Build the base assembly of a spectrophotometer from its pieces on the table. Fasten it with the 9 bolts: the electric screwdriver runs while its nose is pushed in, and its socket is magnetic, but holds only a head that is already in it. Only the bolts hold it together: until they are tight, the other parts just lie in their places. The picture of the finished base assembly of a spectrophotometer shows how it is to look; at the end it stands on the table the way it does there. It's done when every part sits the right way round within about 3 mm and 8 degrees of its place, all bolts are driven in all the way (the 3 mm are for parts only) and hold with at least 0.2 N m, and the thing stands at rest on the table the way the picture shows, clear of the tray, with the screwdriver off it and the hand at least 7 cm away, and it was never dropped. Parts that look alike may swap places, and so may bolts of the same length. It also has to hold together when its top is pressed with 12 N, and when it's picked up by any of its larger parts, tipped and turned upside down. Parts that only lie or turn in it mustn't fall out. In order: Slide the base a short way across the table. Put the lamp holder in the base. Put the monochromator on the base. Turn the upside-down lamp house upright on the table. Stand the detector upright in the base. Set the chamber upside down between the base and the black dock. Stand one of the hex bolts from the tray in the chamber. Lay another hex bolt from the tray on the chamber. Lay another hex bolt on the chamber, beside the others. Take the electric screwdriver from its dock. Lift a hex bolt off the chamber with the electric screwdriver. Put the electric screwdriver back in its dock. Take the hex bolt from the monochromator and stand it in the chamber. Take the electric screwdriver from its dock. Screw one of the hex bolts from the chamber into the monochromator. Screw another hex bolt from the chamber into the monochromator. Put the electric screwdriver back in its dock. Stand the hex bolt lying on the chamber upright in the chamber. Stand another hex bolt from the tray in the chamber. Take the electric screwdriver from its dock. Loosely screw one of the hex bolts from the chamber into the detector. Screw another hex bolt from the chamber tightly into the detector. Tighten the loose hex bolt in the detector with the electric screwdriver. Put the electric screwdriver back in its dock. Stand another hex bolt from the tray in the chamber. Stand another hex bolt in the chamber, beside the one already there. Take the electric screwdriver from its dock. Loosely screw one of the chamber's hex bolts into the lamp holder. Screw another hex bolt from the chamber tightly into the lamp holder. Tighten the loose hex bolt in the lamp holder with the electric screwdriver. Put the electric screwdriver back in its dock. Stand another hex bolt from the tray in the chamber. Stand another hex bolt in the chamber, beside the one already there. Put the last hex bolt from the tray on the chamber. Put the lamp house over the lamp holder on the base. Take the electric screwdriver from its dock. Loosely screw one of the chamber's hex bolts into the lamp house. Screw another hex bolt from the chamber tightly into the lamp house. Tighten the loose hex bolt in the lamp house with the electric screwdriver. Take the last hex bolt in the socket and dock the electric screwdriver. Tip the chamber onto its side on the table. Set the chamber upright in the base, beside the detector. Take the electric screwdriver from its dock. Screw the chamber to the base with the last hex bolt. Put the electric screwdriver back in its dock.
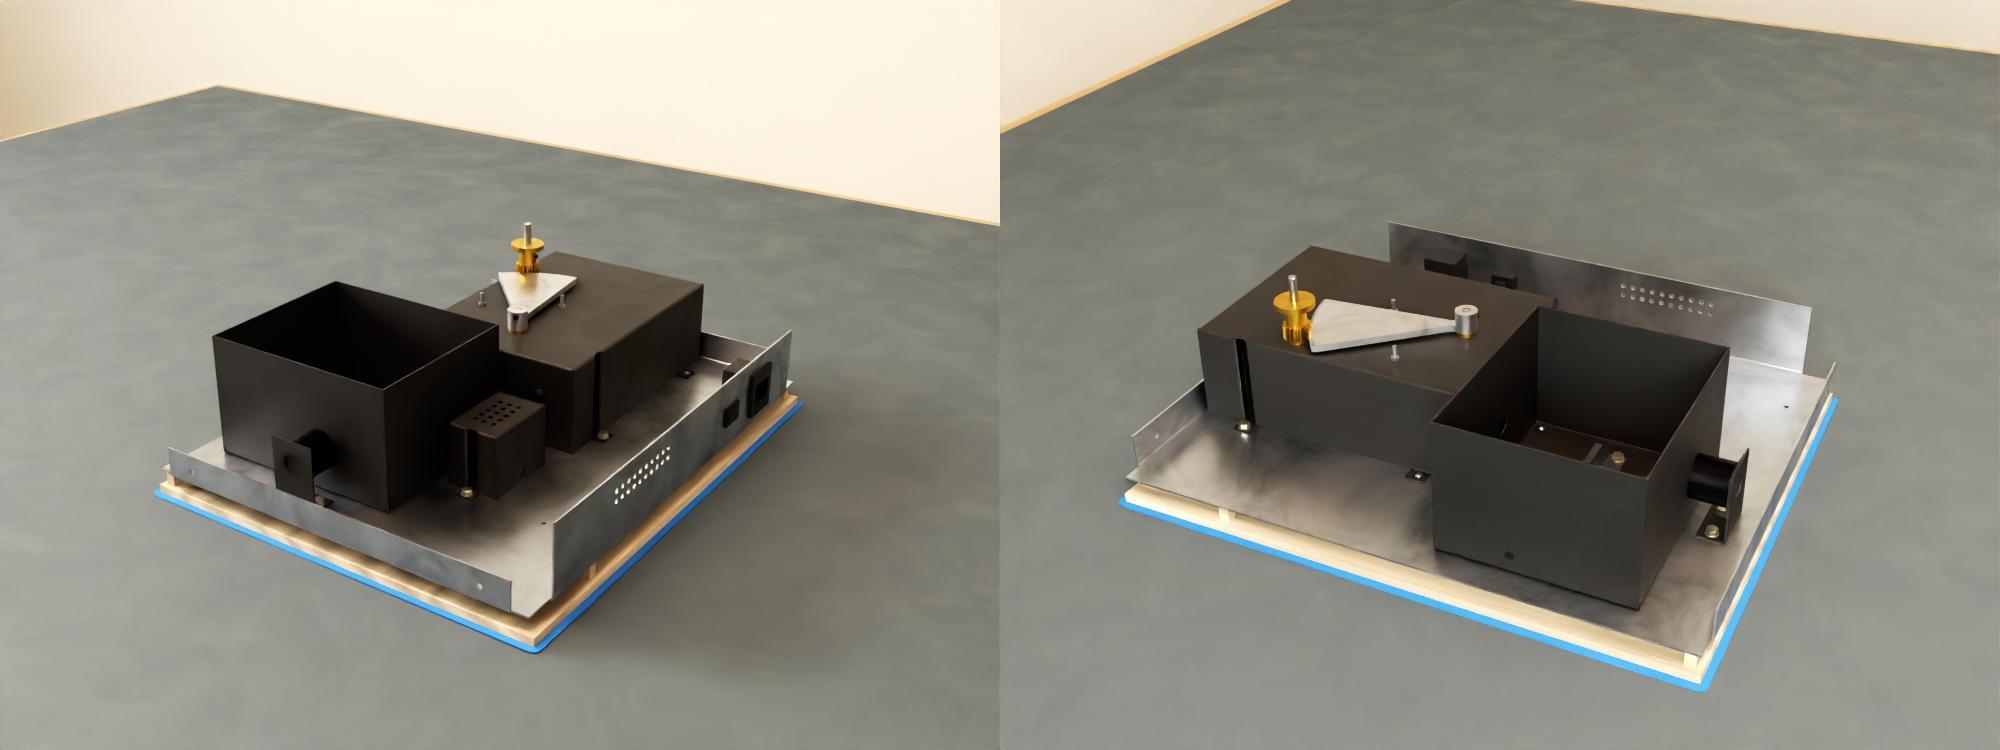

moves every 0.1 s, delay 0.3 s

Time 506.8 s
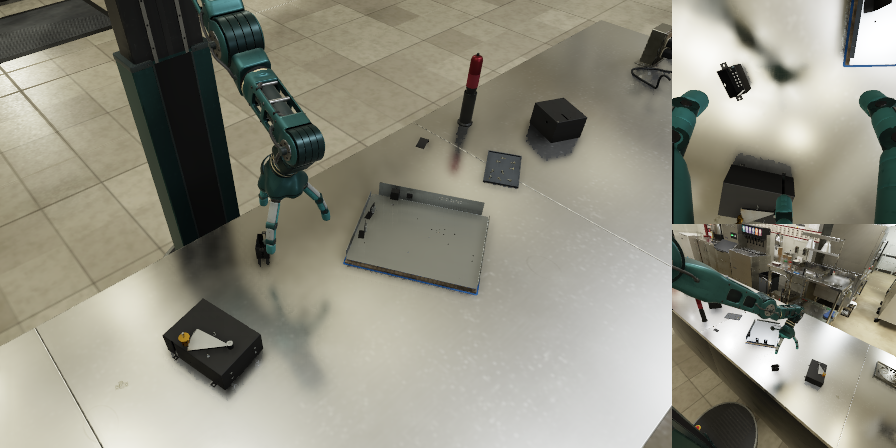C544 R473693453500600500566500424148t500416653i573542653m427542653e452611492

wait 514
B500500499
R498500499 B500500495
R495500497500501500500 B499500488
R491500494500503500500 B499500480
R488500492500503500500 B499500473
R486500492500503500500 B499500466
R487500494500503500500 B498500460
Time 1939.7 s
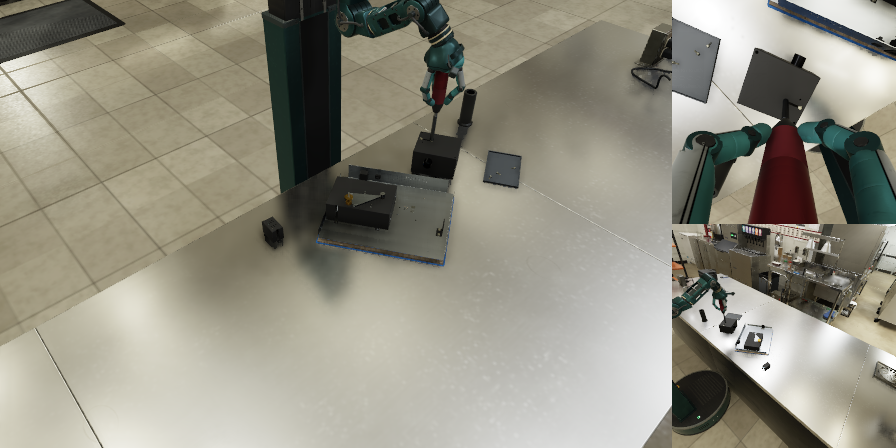C544 R568681557501600500410501543028t500478652i520512652m481511652e513650612

R501501499i464486477m533487479
R502501499i464486477m533487479
R503501500i464486477m533487479
Ri465487477m533487479
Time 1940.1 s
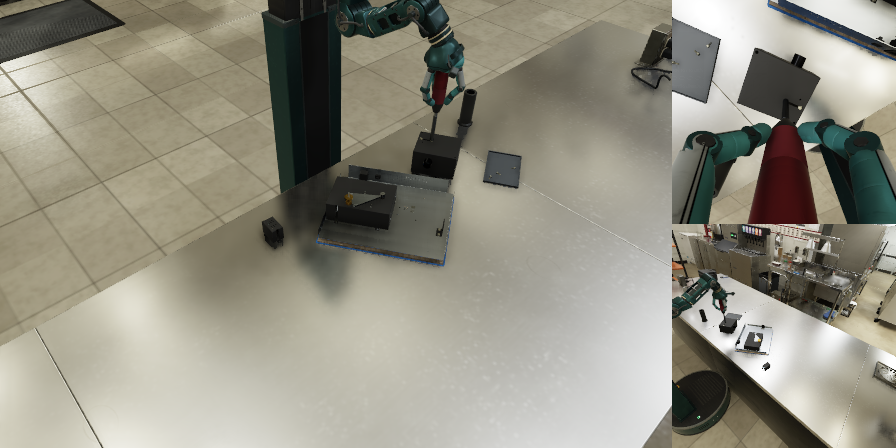C544 R568681557501600500410501543028t500478652i520512652m481511652e513650611

Ri465487477m533487479
Ri465487477m533487479
Ri464487477m533487479
Ri464487477m533487479
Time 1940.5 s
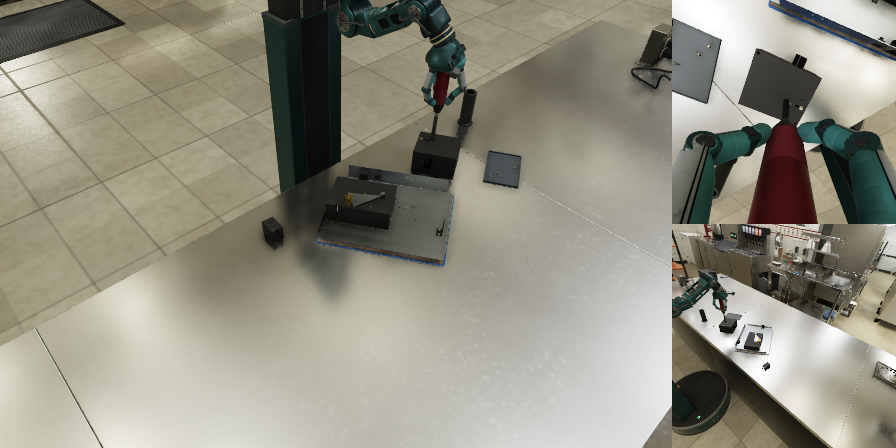C544 R568682557500600500410500543028t500478652i520512651m481511652e514650611

Ri465487477m533487479
Ri465487478m533487479
Ri465487477m533487479
Ri464487477m533487479
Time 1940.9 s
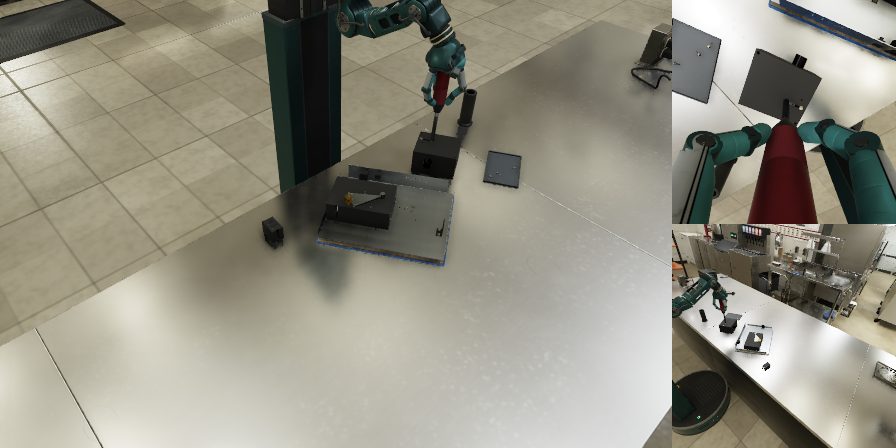C544 R568682557500600500410500543028t500478652i520512651m481511652e514650611

Ri464487477m533487479
Ri465487477m534487479
Ri465487478m534487479
Ri464487477m534487479
Ri464487477m534487479
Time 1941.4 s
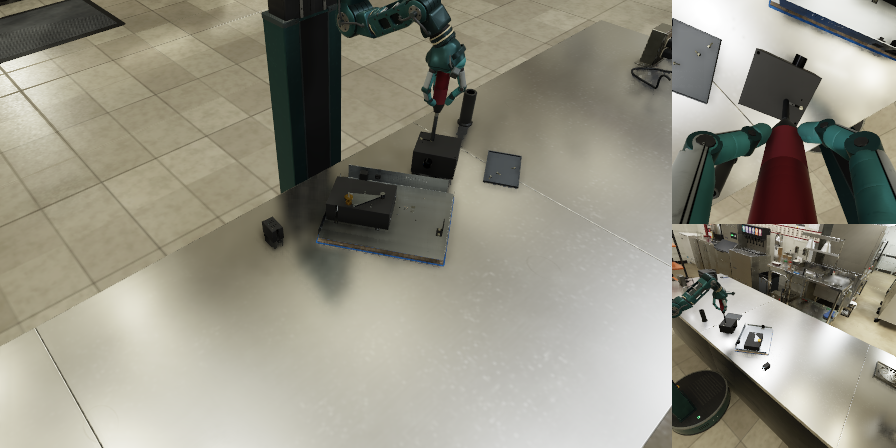C544 R568682557500600500410500543028t500478652i520512651m481511652e514650611

Ri464487477m534487479
Ri465487478m534487479
Ri465487478m534487479
Ri464487477m534487479
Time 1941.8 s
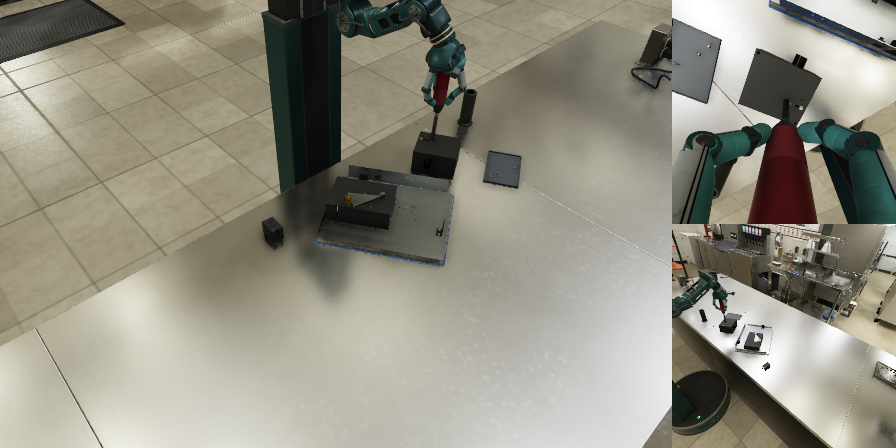C544 R568682557500600500410500543028t500478652i520512652m481511652e514650611

Ri464487477m534487479
Ri464487477m534487479
Ri465487478m534487479
Ri465487478m534487479
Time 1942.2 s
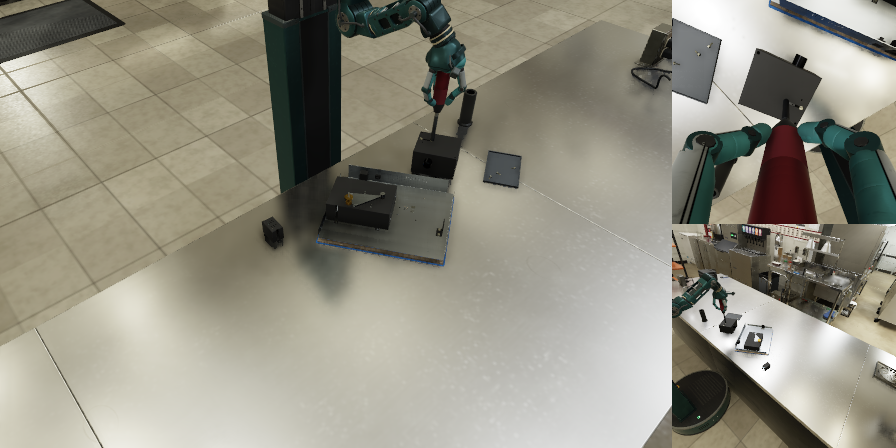C544 R568682557500600500410500543028t500478652i520512652m481511652e514650611

Rt500526485i464487477m534487479
Ri464487477m534487479
R501503499i464487477m534487479
R501505499i464487477m534487479
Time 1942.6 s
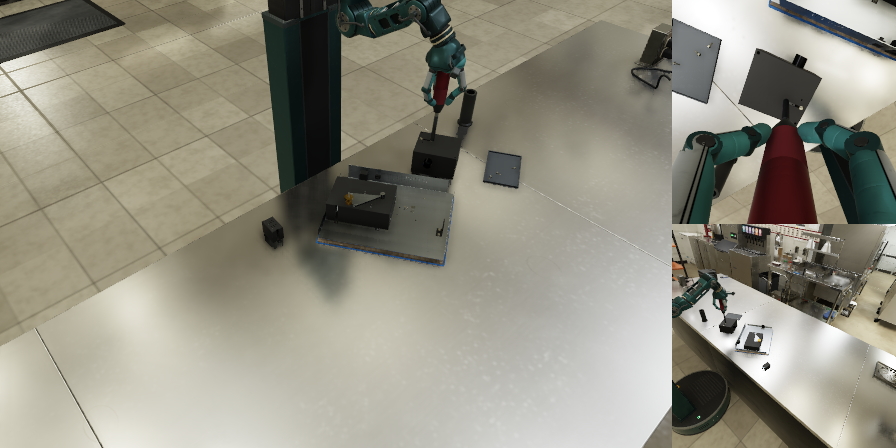C544 R568682557500600500410500543028t500478652i520512652m481511652e514650611

Ri464487477m534487479
Ri464487477m534487479
Ri465487478m534487479
Ri465488478m534487479
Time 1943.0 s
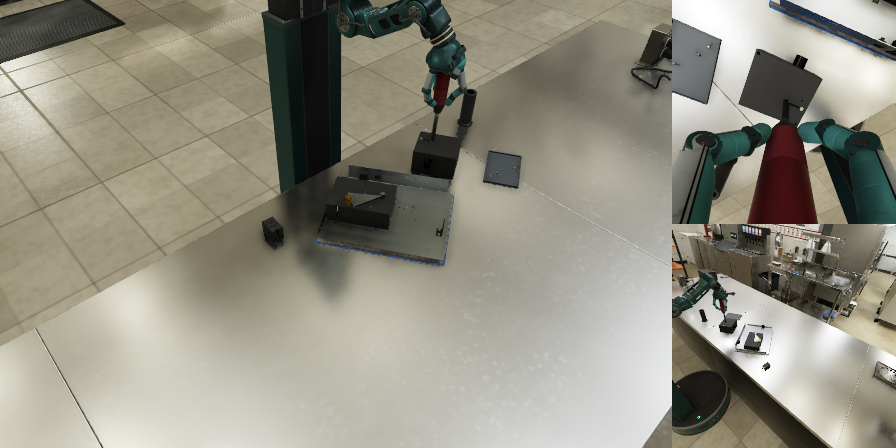C544 R569682556500600500410500543028t500478652i520512651m481511652e514650611

Ri464487477m534488479
Ri464487477m534488479
Ri464487477m534488479
Ri464488478m534488479
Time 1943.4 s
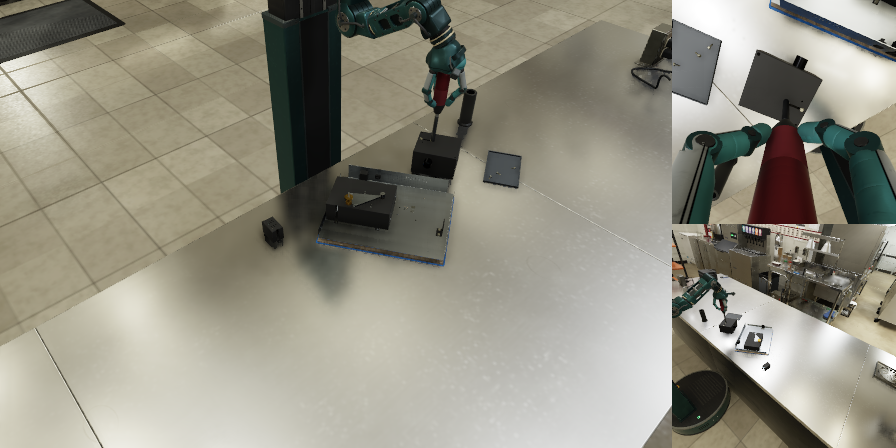C544 R569682556500600500410501543028t500478652i520512651m481511652e514650611

R498502501i465488478m534488479
R497501501i464488478m534488479
R496500501i464487477m534488479
R496499501i464487477m534488479
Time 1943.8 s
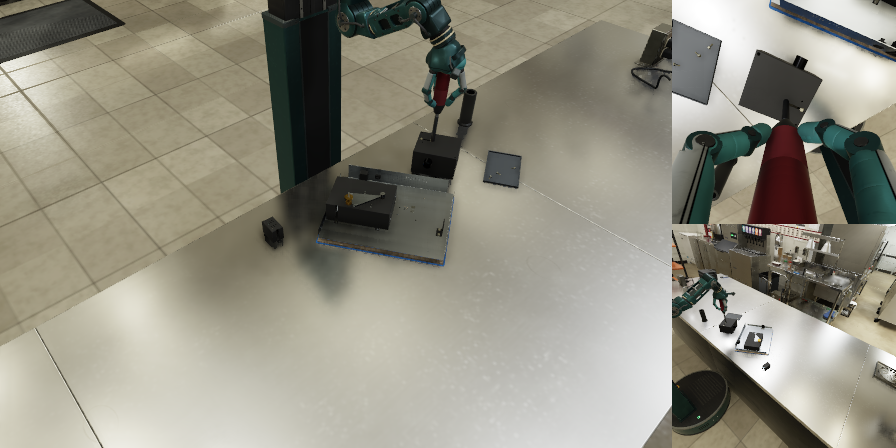C544 R569682556500600500410500543028t500478652i520512651m481511651e514650611

R498497501i464487477m534488479
R500495500i464487477m534488479
R501491499i463487476m534488479
R502488499i463487476m534488479
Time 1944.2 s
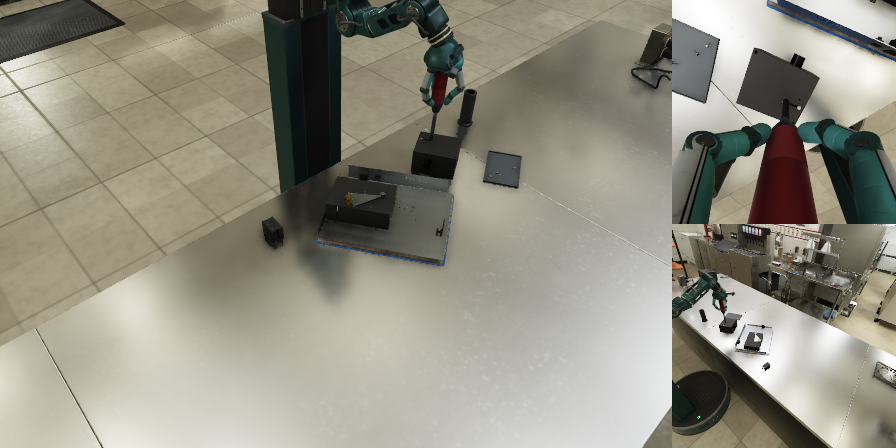C544 R567681557501600500409500542028t500478652i520512652m481511652e513650612

R507487498i464487477m534488479
R513486496i464487477m534488479
R511489496i464487477m534488479
Ri463487477m534488479
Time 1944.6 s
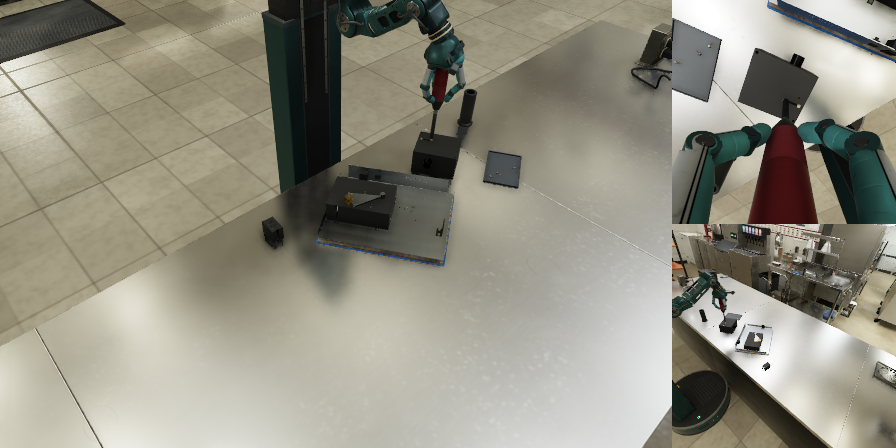C544 R568678557501600500410501543028t500478652i520512652m481511652e515650610

Ri463487477m534488479
Ri463487477m534488479
Ri464487477m534488479
Ri464487477m534488479
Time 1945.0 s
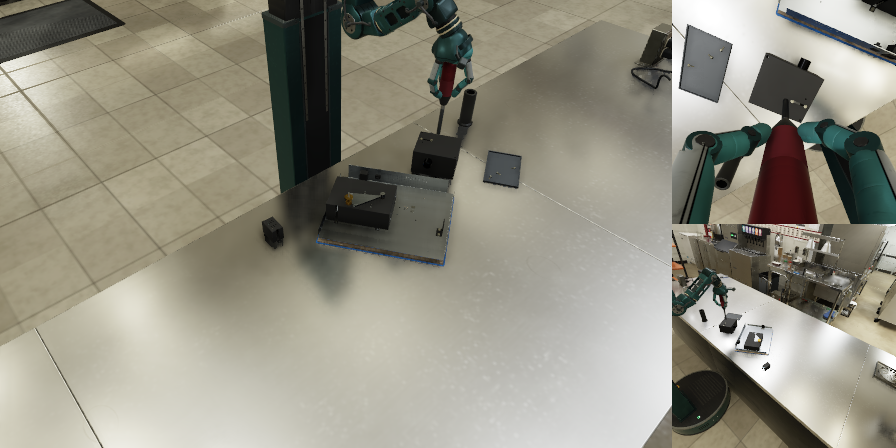C544 R571675555500600500410500543028t500478652i520512652m481511652e518649607

Rt500526486i463487477m534488479
Ri463487476m534488479
Ri463487477m534488479
Ri463487477m534488479
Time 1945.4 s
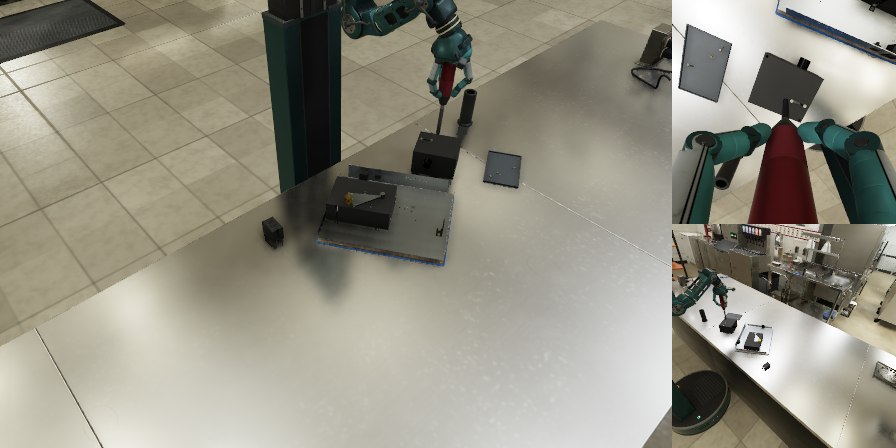C544 R571675555501600500410501543028t500478652i520512652m481511652e518649607

Ri463487477m534488479
Ri463487477m534488479
Ri463487477m534488479
Ri463487477m534488479
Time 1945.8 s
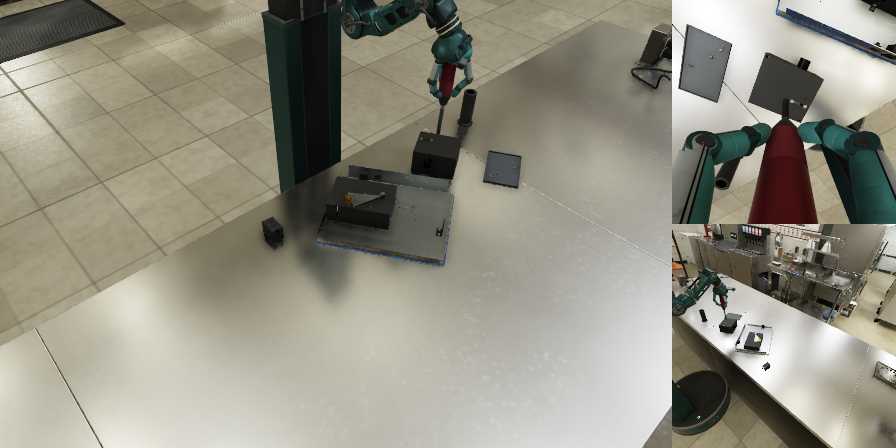C544 R571675555501600500410501543028t500478652i520512652m481511652e518650607

Ri463487477m534488479
Ri463487477m534488479
Ri463487477m534488479
Ri463487477m534488479
Ri463488477m534488479
Ri463488477m534488479
Ri463487477m534488479
Ri463487476m534488479
Ri463488476m535488479
Ri463488477m535488479
Ri463488477m535488479
Ri463488477m535488479
Ri463488477m535488479
Ri463488477m535488479
Ri463488477m535488479
Ri463488476m535488478
Ri463488476m535488478
Ri463488477m535488479
Ri463488477m535488479
Ri463488477m535488479
Ri463488476m535488478
Ri463488476m535488478
Ri463488476m535488478
Ri463488477m535488479
R497499502i463488477m535488479
R491498505i463488476m535488478
R489498506i463488476m535488478
Ri463488476m535488478
R499499501501500500500i463488476m535488478
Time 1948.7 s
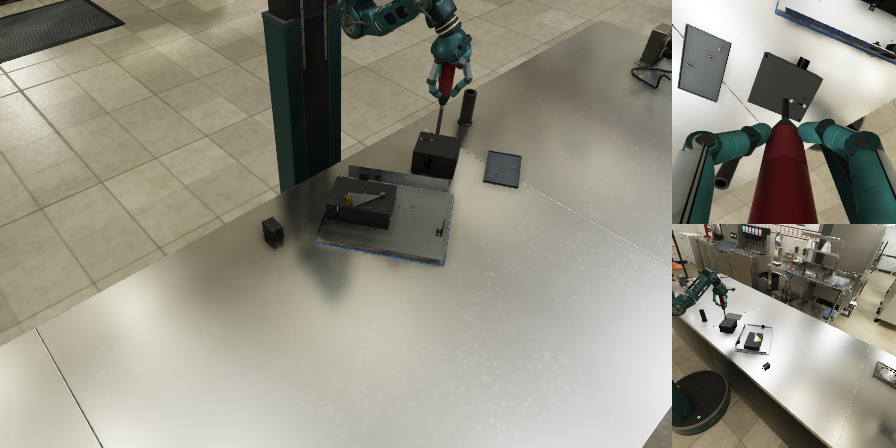C544 R570675556501600500410500543028t500478652i520512652m481511652e516650608

Ri463488476m535488478
Ri463488476m535488478
Ri463488476m535488478
Ri463488476m535488478
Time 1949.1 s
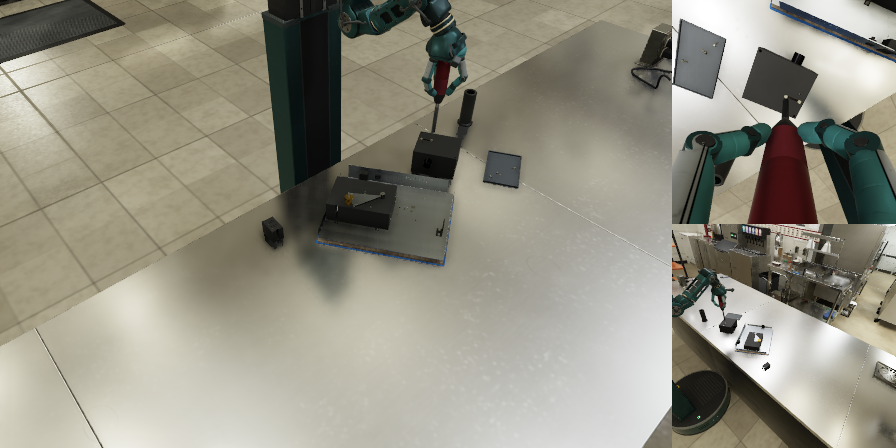C544 R568675557501600501410500543028t500478652i520512652m481511652e516650609

Rt500525486i463488476m535488478
Ri463488476m535488478
R499500500i463488476m535488478
R499507500i463488476m535488478
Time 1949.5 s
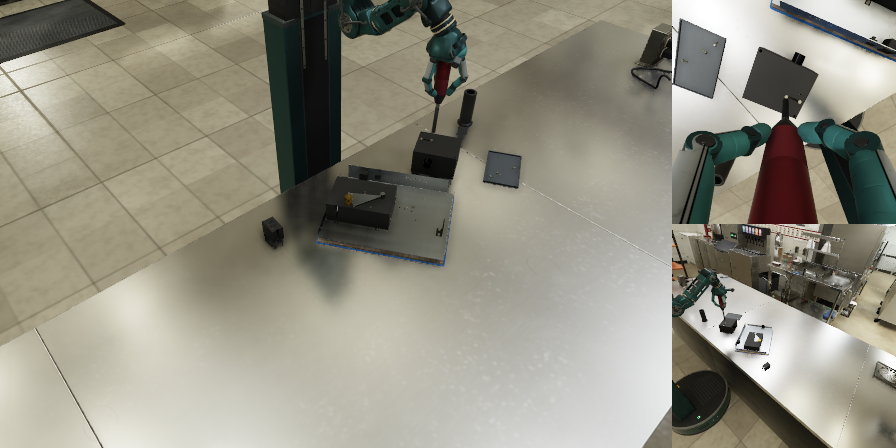C544 R568675557501600501410500543028t500478652i520512652m481511652e516650609

R499512501i463488476m535488478
R498513501i463488476m535488478
R499509501i463488476m535488478
R499504500i463488476m535488478
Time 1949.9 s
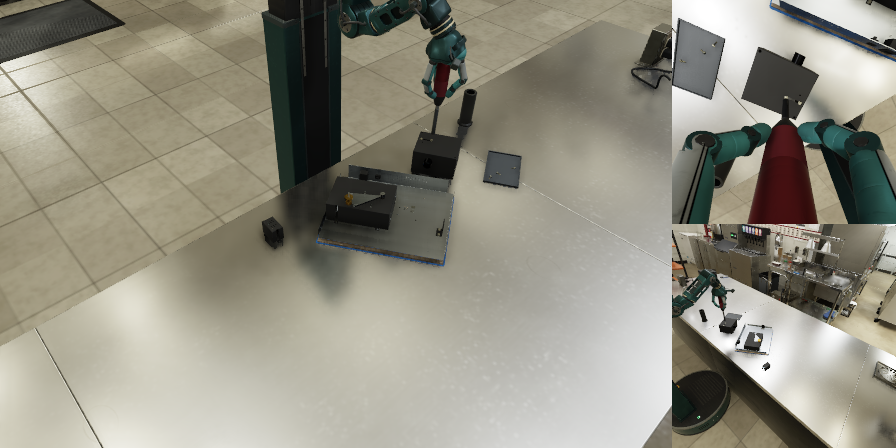C544 R568678557500600501410500543028t500478652i520512652m481511652e515650610

Ri463488476m535488478
R500499500i463488476m535489478
Ri463488476m535489478
Ri463488476m535489478
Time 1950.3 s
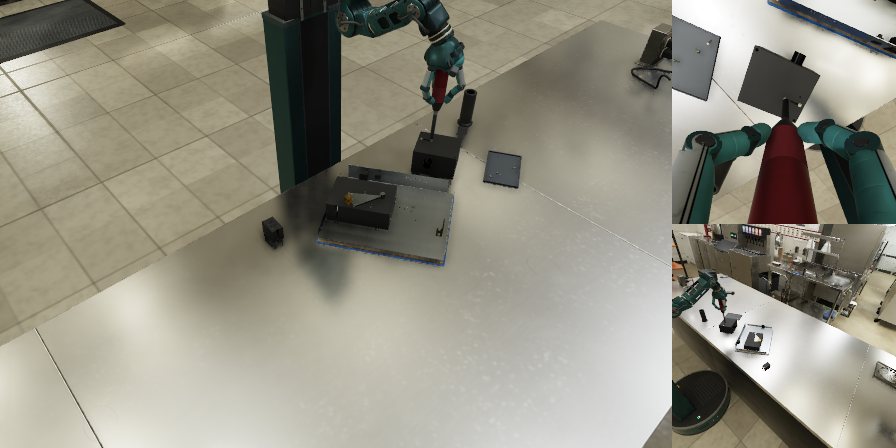C544 R568681557501600501410500543028t500478652i520512652m481511652e514650611

Ri463488476m535489478
Ri463488476m535489478
Ri463488476m535489478
R500500500i463488476m535489478
R500501501i463488476m535489478
R500502501i463488476m535489478
R500501501i463488476m535489478
R500501500i463488476m535489478
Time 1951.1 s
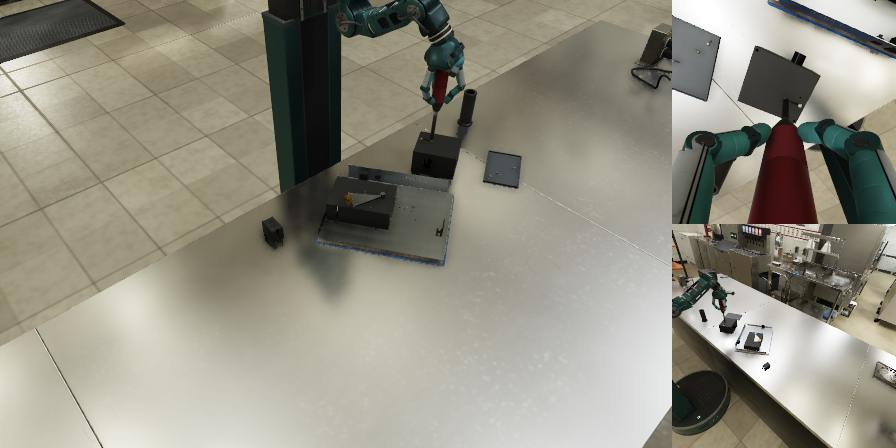C544 R568681557501600501410500543028t500478652i520512652m481511652e513650612

Ri463488476m535489478
Ri463489477m535489478
Ri463488477m535489478
Ri463488476m535489478
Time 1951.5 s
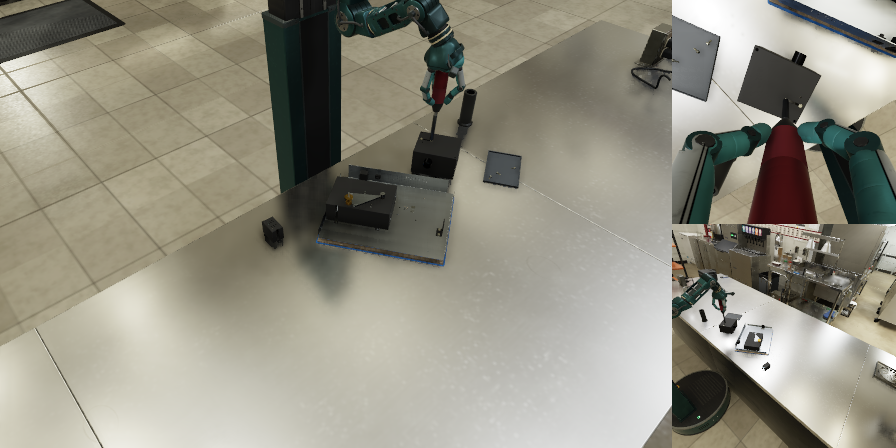C544 R568681558501600501410500543028t500478652i520512651m481511652e513650612

Ri463488476m535489478
Ri463489477m535489478
Ri463489477m535489478
Ri463488476m535489478
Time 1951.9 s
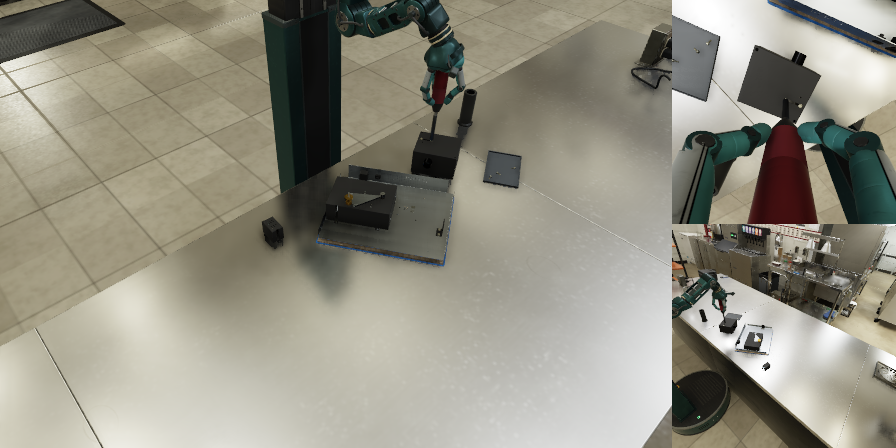C544 R568681558501600501410500543028t500478652i520512651m481511652e513650612

Ri463488476m535489478
Ri463489476m535489478
R501501499i463489477m535489478
R502502499i463489477m535489478
R503502498i463489477m535489478
R503501498i463489477m535489478
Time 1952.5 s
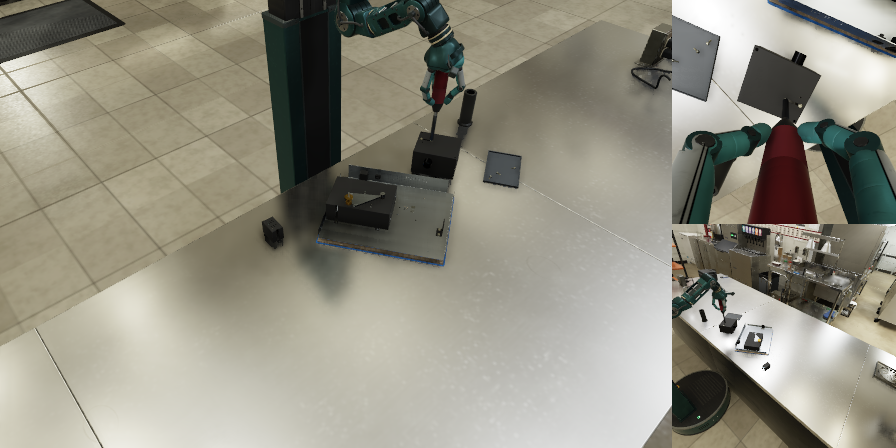C544 R568681558501600501410500543028t500478652i520512651m481511652e513650612

Ri464489478m535489479
R502500499499500499500i464489477m535489479
Ri463489477m535489479
Ri463489477m535490479
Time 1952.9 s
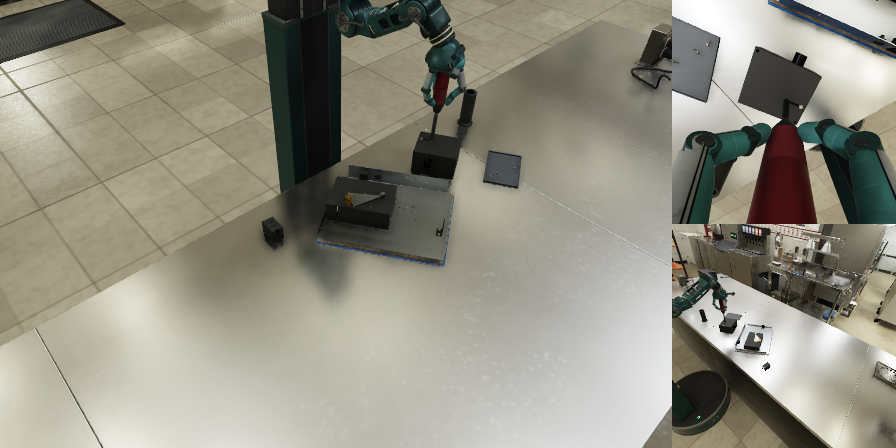C544 R568682557500600501410500543028t500478652i520512651m481511652e514650611

Ri464489477m535490479
Ri464489477m535489479
Ri463489477m535489479
Ri463489477m535490479
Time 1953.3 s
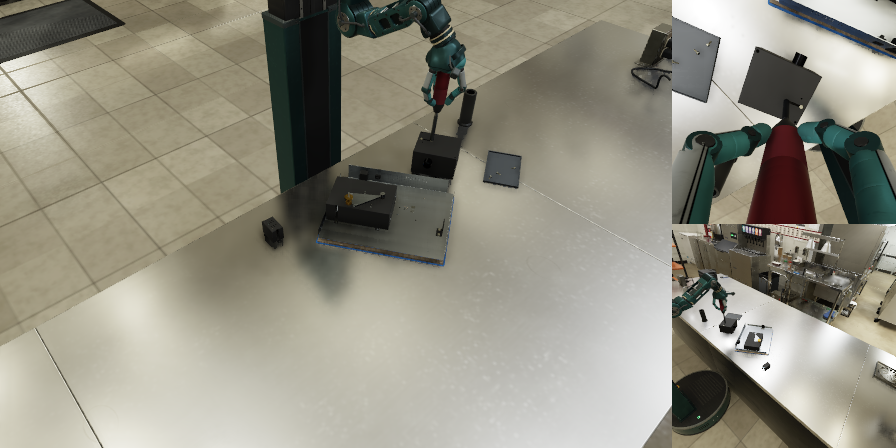C544 R568682557500600501410500543028t500478652i520512651m481511652e514650611

Ri463489477m535490479
Ri464489478m535490479
Ri464489478m535490479
Ri463489478m535490479
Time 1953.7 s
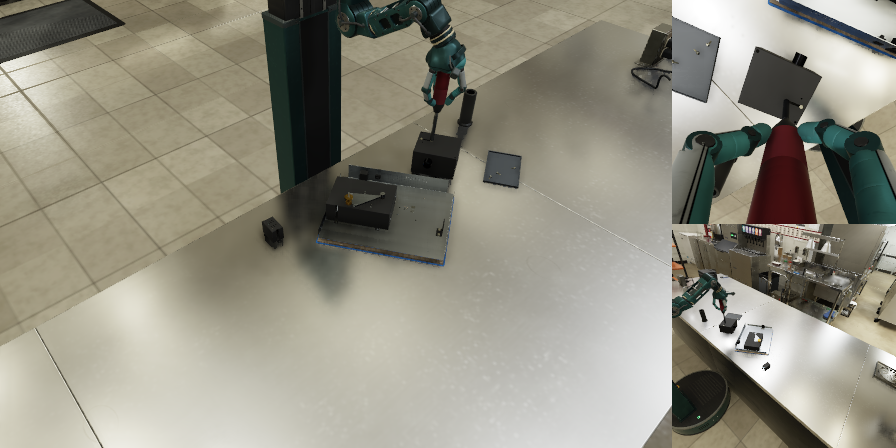C544 R568682557500600501410500543028t500478652i520512651m481511652e514650611

Ri463489477m535490479
Ri463489477m535490479
Ri463489478m535490479
Ri464490478m535490479
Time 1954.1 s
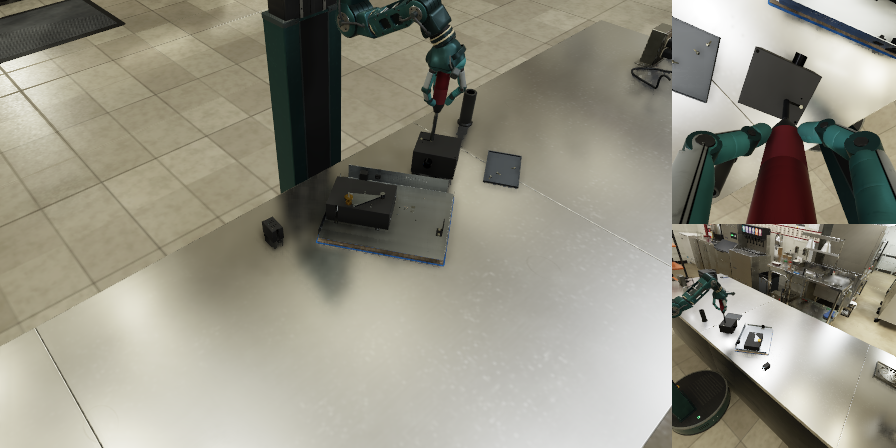C544 R568682557500600501410500543028t500478652i520512651m481511652e514650611

Ri463489478m535490479
Ri463489477m535490479
Ri463489477m535490479
R501502499i463490478m535490479
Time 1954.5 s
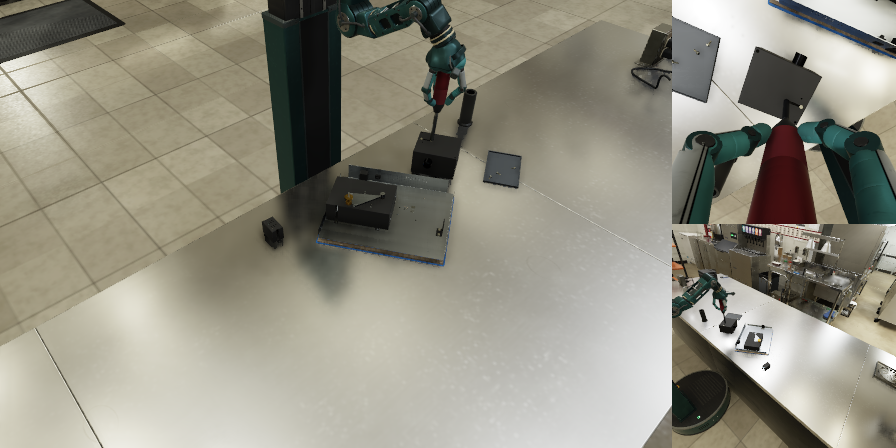C544 R568682557500600501410500543028t500478652i520512651m481511652e514650611

R500504500i463490478m535490479
R500505500i463490478m535490480
Ri463489477m535490479
Rt500524487i463489477m535490479
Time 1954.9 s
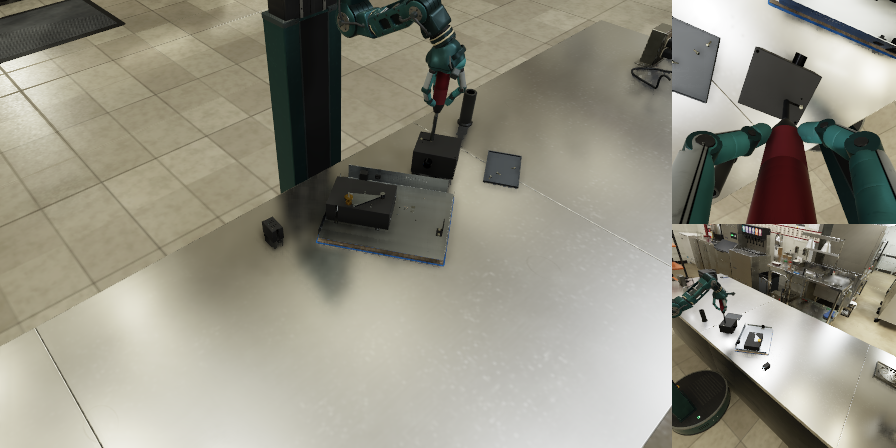C544 R568682557500600501410500543028t500478652i520512651m481511652e514650611

R501502500i464490478m535490479
Ri463490477m535490479
Ri463489477m535490479
Ri463489477m535490479
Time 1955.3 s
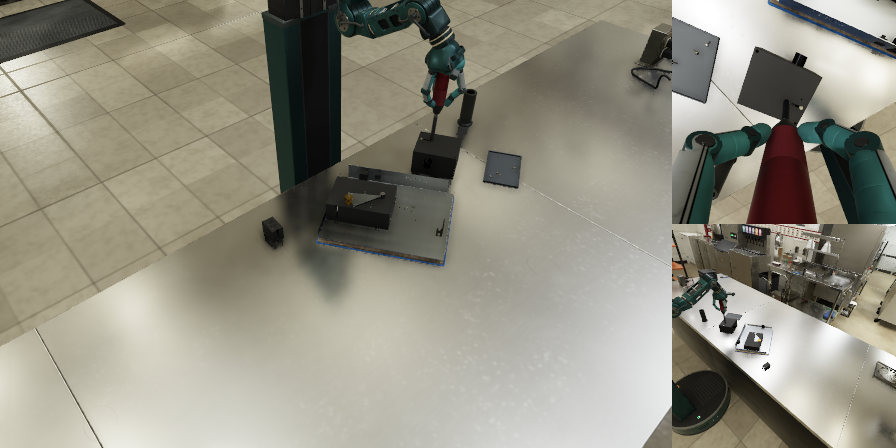C544 R568683557500600501410500543028t500478652i520512651m481511652e514650611

Ri463489477m535490479
Ri463490478m535490479
Ri463490478m535490479
R500501500i463490477m535490479
